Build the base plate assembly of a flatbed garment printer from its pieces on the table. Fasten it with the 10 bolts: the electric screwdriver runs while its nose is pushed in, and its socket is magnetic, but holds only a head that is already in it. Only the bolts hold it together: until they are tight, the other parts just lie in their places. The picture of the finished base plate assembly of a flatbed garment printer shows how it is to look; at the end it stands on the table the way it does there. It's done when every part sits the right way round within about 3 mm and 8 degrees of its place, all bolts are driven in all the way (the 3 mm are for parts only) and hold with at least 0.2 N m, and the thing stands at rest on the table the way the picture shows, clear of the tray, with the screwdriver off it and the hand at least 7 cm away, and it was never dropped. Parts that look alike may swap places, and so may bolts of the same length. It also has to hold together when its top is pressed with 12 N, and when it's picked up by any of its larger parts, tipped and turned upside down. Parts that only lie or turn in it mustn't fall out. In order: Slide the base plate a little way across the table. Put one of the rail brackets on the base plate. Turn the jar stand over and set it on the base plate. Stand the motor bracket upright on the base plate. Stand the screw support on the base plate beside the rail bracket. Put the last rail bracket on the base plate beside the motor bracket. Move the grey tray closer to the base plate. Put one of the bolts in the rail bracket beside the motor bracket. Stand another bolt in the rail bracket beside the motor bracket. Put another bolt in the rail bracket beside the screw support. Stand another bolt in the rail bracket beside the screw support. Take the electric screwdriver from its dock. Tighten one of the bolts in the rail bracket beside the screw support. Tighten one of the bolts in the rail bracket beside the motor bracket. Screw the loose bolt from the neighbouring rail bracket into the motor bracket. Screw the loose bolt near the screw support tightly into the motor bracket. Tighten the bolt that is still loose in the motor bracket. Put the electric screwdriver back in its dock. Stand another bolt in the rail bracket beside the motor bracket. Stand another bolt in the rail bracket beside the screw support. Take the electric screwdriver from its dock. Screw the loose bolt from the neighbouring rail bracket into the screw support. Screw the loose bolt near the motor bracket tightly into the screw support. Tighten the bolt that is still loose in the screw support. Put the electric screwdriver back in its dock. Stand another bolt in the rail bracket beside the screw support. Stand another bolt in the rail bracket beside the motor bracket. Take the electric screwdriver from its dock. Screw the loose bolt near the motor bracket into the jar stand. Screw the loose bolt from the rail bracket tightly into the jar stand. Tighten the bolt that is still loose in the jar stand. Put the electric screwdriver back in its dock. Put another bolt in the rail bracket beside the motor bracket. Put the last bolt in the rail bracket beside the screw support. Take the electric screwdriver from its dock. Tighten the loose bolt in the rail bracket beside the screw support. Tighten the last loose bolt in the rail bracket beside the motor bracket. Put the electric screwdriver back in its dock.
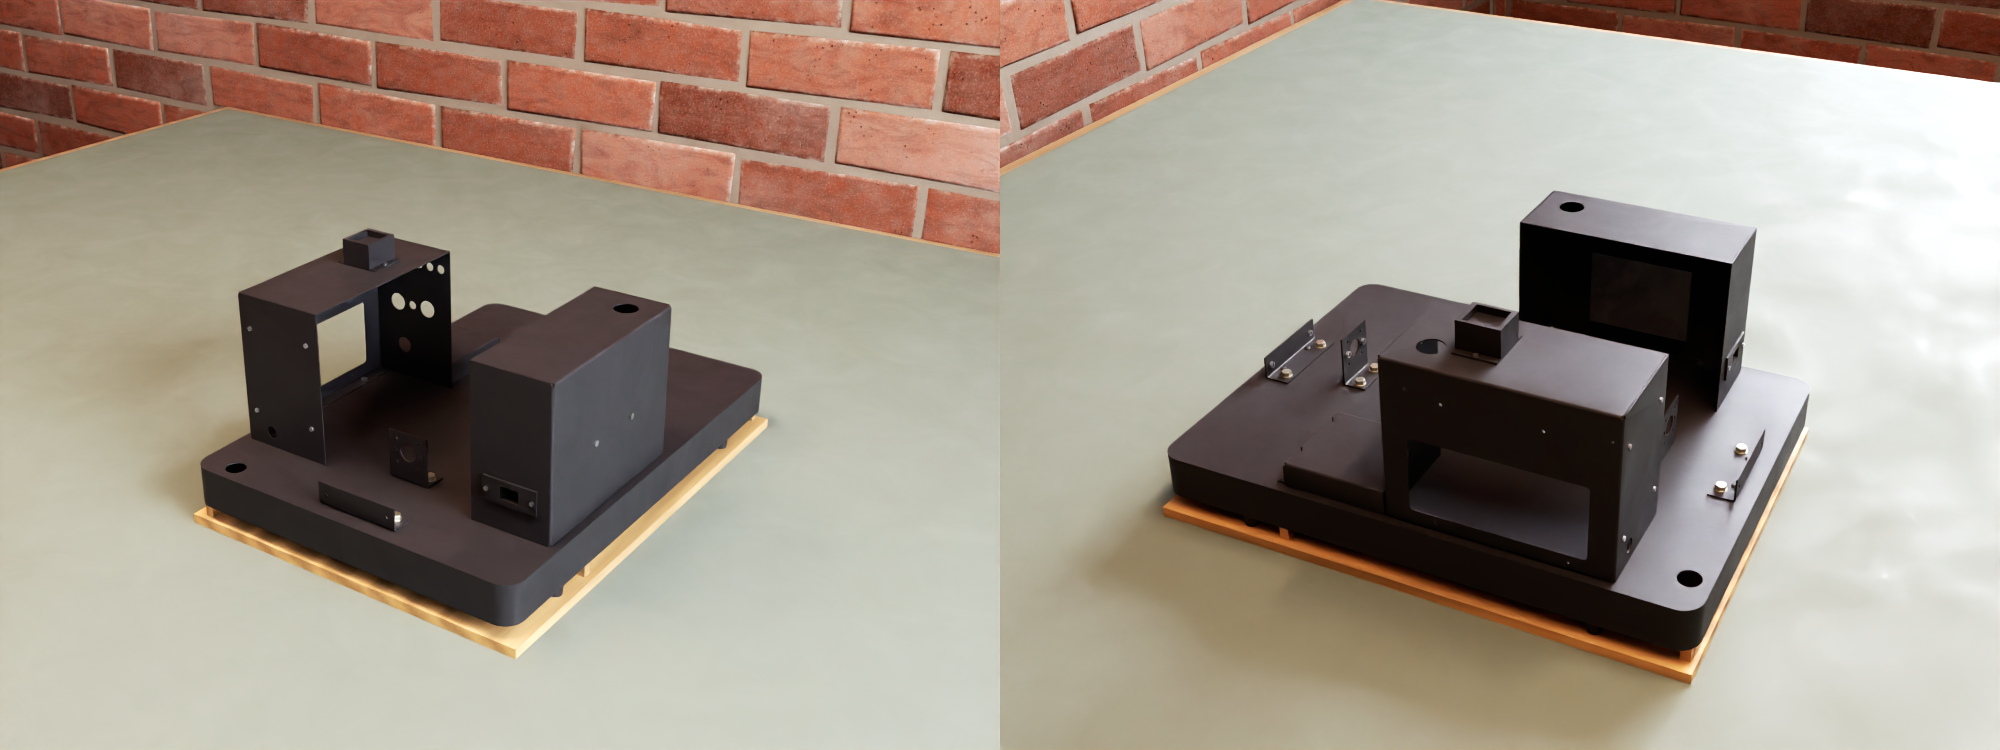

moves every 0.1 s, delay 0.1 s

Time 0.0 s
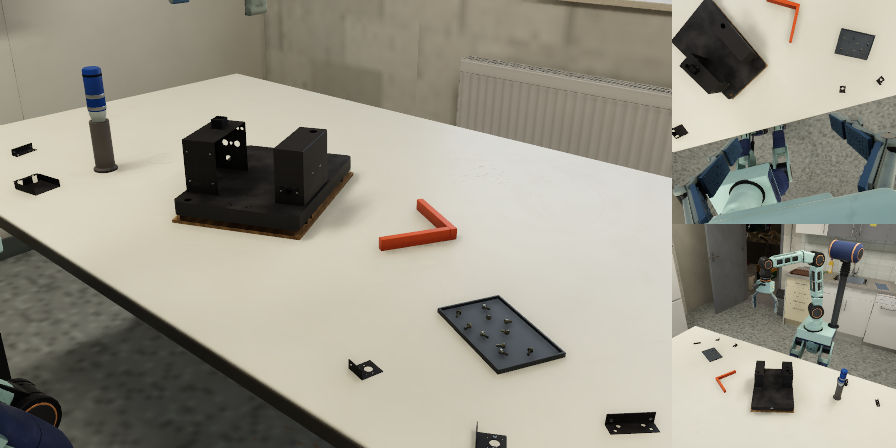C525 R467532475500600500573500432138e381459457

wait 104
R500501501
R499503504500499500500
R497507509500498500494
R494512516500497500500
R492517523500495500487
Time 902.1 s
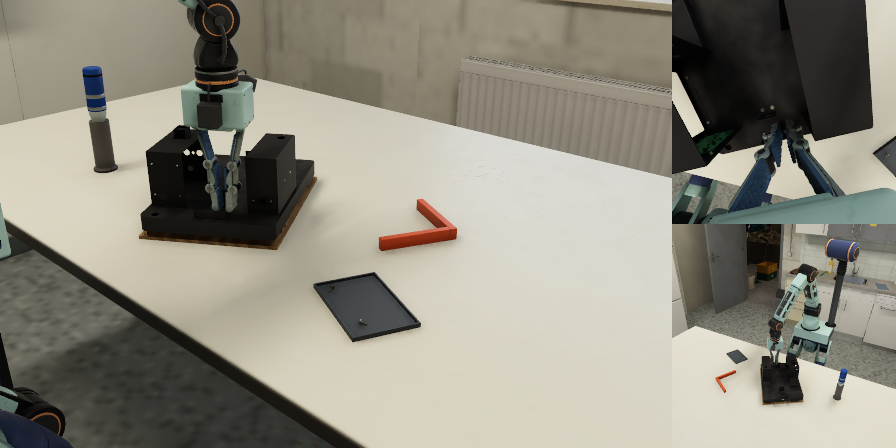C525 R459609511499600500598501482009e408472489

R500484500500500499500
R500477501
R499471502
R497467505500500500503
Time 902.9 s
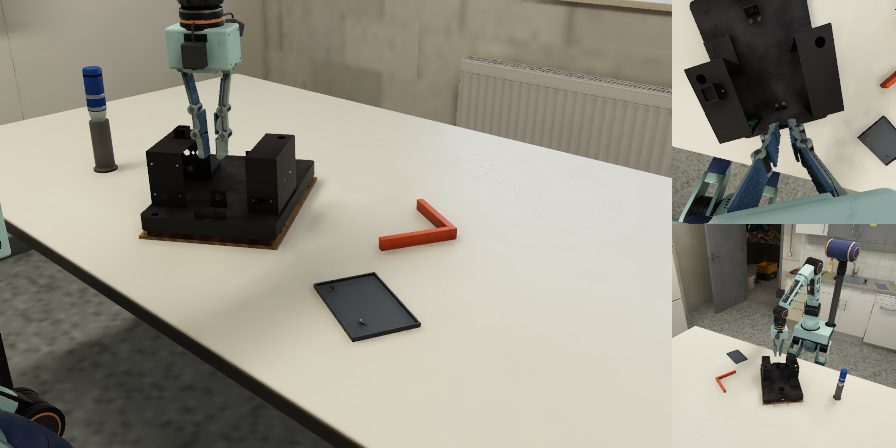C525 R452584520501600500598499479019e393464480

R471481531500504501500
R470485533500504500504
R469488535500504500500
R468490535500504501505
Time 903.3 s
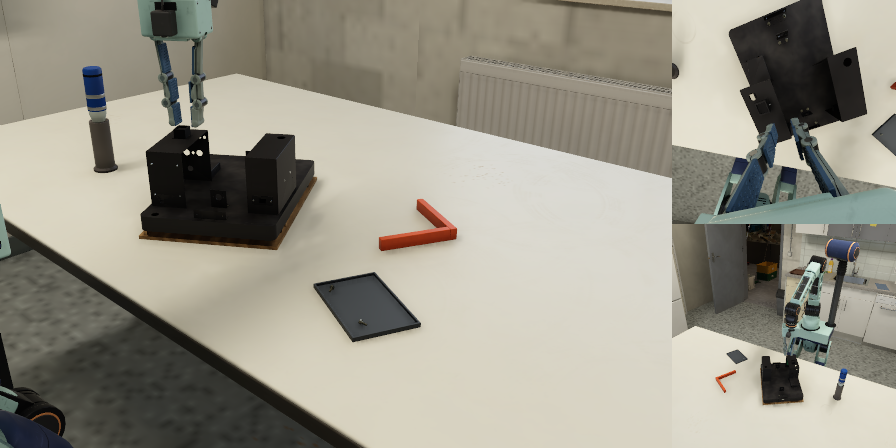C525 R440578532501600499596499473026e387462480

R468490536501504501500
R468490536501505500504
R467490536500505500500
R467490536500504501504
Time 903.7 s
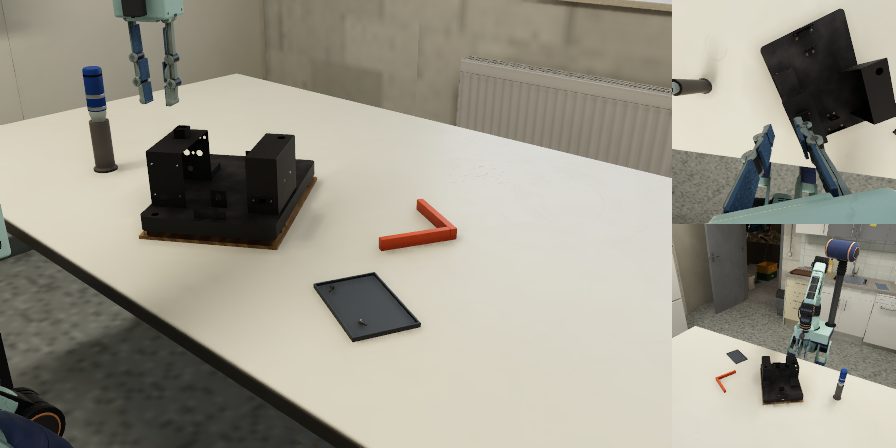C525 R425574548501600500594499466037e383463483

R468490535501504501500
R468490534501504500504
R469490535500504500500e489506517
R469489537500505501504
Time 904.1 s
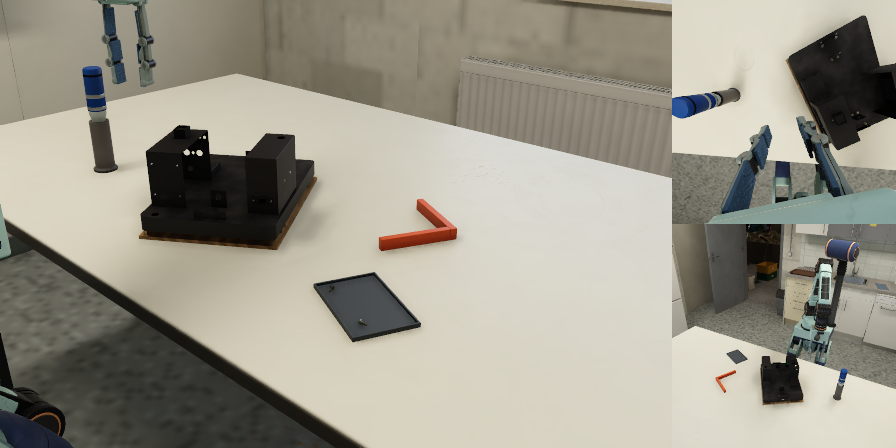C525 R411569564501600500592499460046e379465490

R468489537501505501500
R468488536501504500504
R467488535500504500500
R468490534500504500503
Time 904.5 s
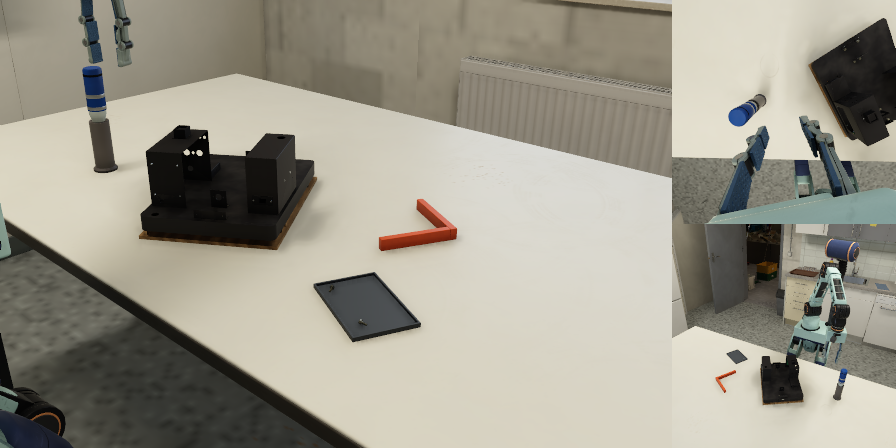C525 R397564580500600500589500454056e375469499

R473491529501504500500
R478492525501503500500
R485495517501502500500
R491498510
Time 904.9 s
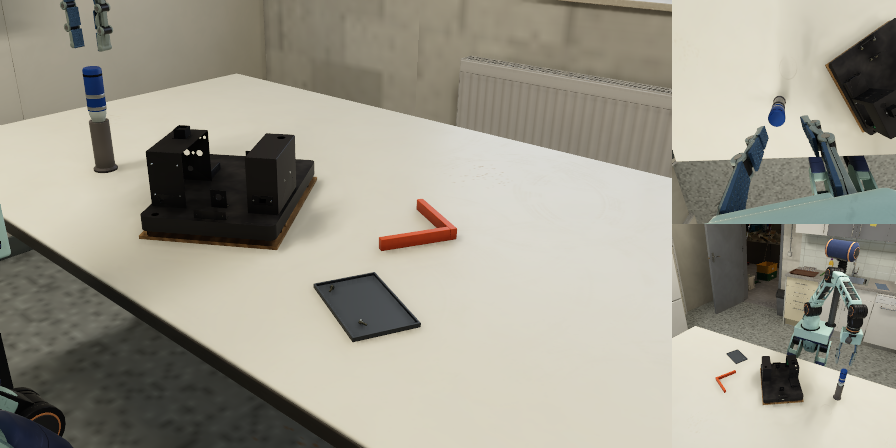C525 R387561590501600500586499450059e372473505

R496499504
R499499502500500501504
hold
R500500500500500500496
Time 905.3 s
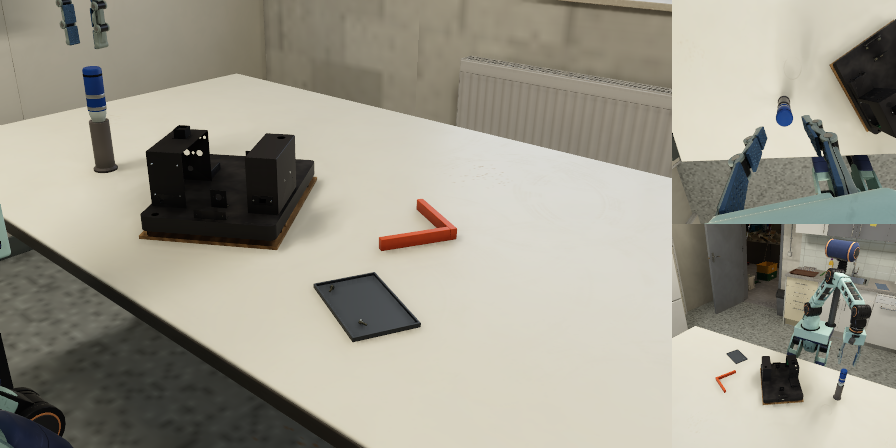C525 R386560592500600500586500450063e372474506

hold
hold
hold
hold
hold
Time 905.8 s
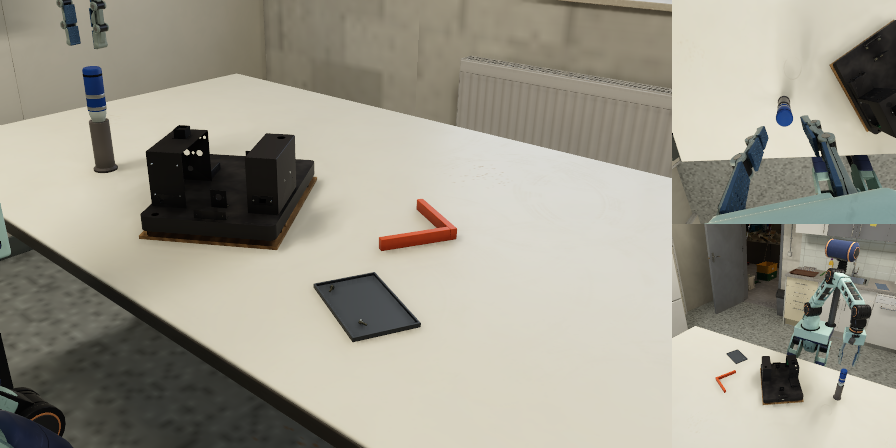C525 R386560592500600500586500450060e372474506

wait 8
R500501500
R501504500
R501507500
R501513500
R501518500
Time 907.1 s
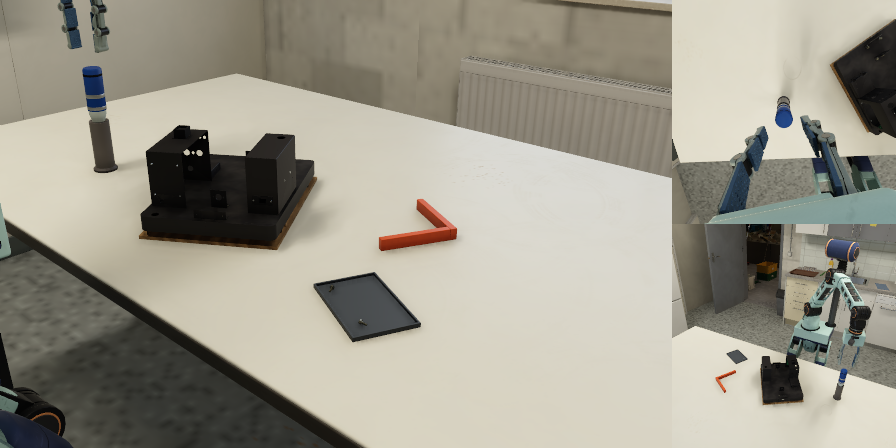C525 R386565592500600500586500450060e372474507

R501524500
R500527501
R500529501
R501530500
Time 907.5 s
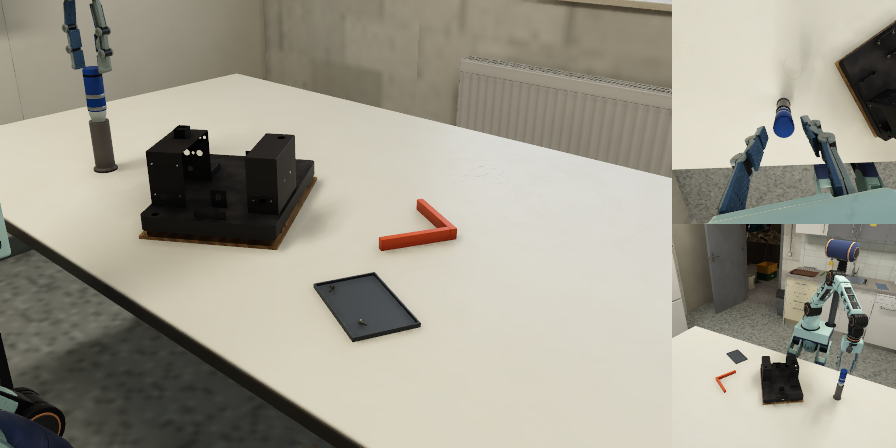C525 R386575592500600500586500450060e372477510

R501530499
R500529500
R500524500
R500519500
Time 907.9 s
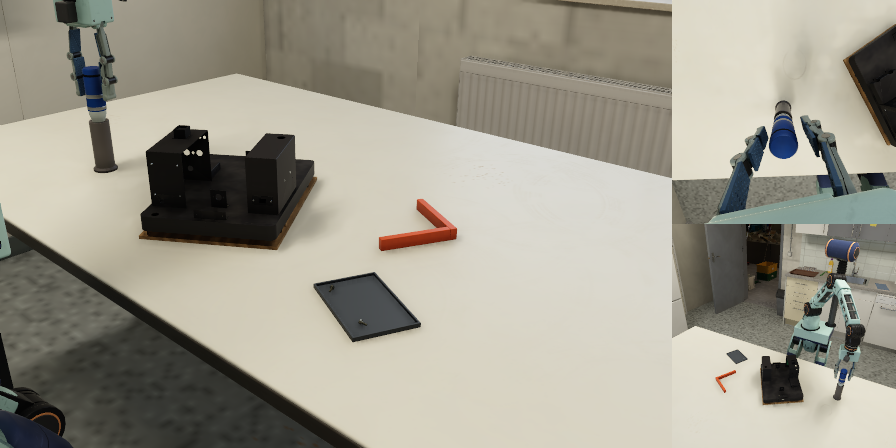C525 R386588592500600500586500450060e373480514

R500512500
R499506500
R499502500
hold
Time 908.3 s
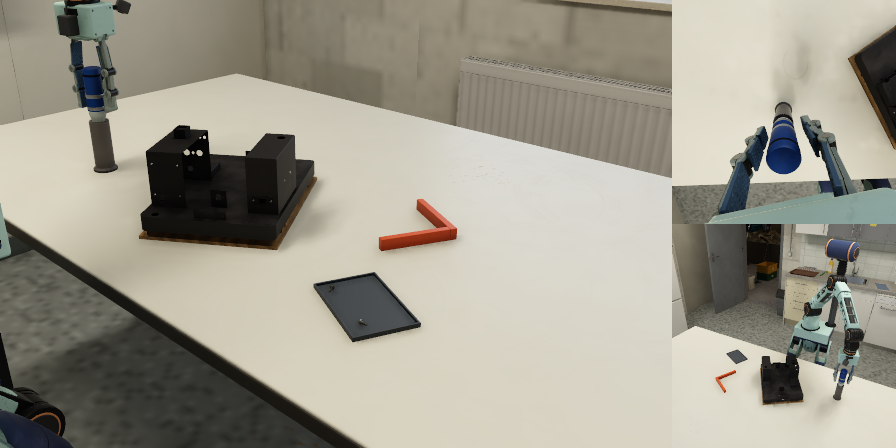C525 R386591592500600500586500450060e373481515

hold
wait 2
R500500500500500500460
R500500500500500500460
R500500500500500500460
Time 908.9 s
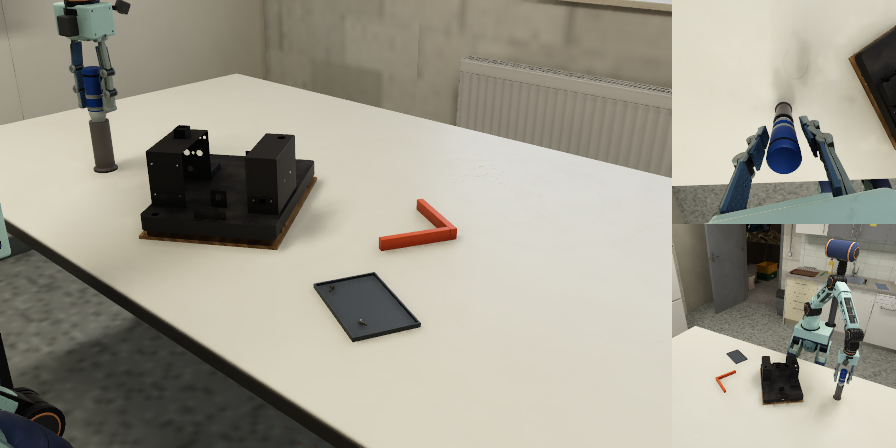C525 R386591592500600500586500450041e373481515

R500500500500500500460
R501500500
hold
hold
hold
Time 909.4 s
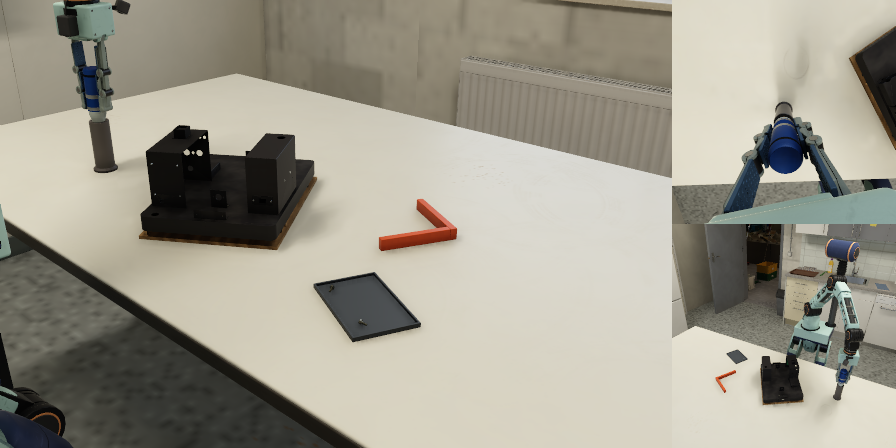C525 R386591592500600500586500450036e373481515

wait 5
R501499500
R501497500
R501493499
R501485499
R500478500
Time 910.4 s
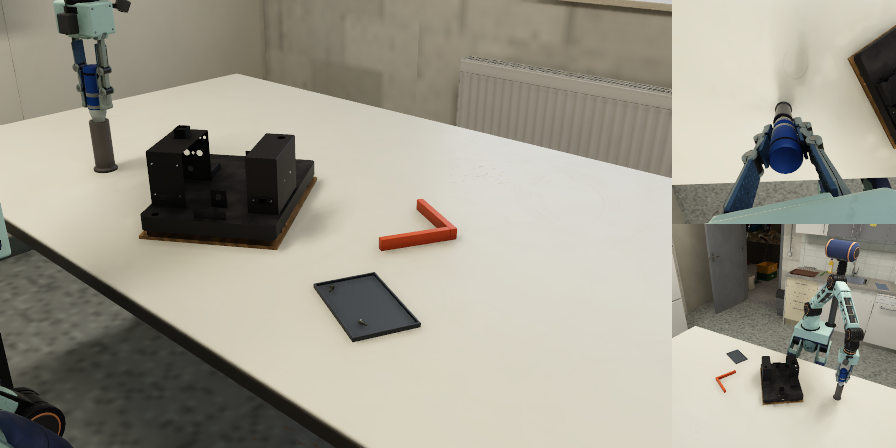C525 R387588592500600500586500450036e373480514

R498470501
R498464501
R498461500
R499461499
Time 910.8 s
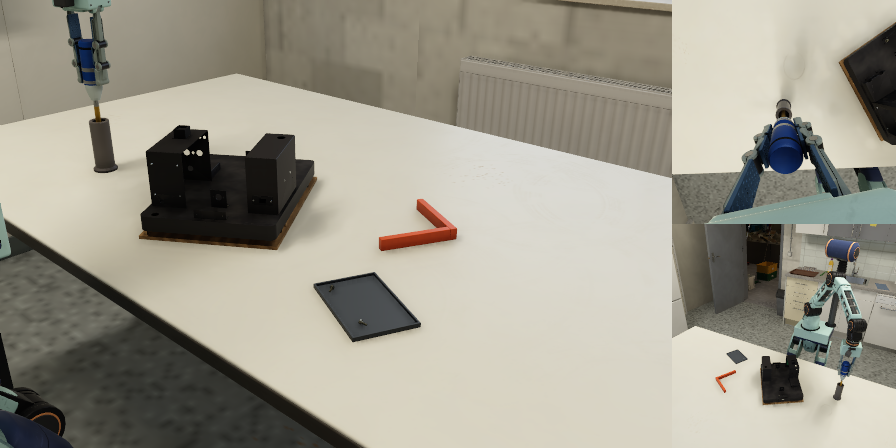C525 R386574592500600500586500450036e373476509

R501465498
R505470497
R512477493
R518482489
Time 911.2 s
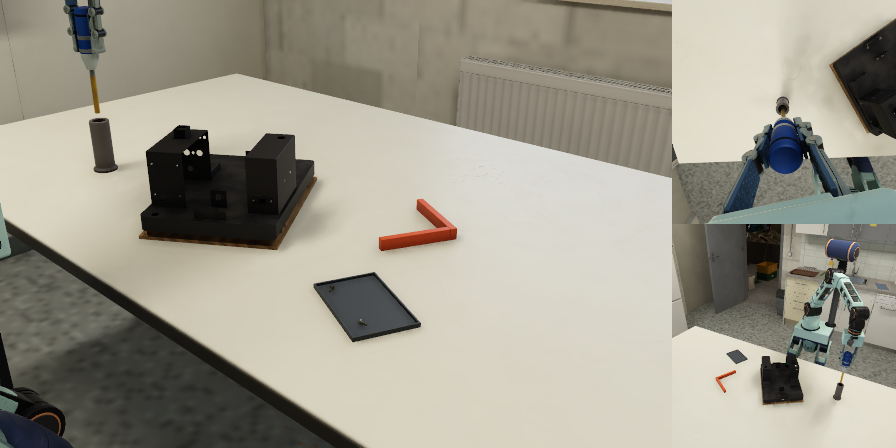C525 R388561590500600500586500450036e373473505

R525486484e504491487
R530489481
R529491482
R524494486
